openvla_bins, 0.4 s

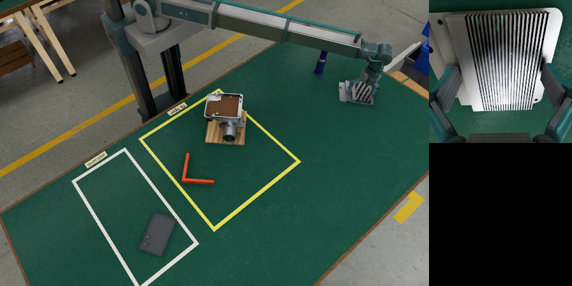R 694 -244 1517, -3 54 84, 98 16 -7, 96. Base. Camera 1185, -5 -55 -84

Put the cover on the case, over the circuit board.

128 128 128 128 128 128 151 128 128 128
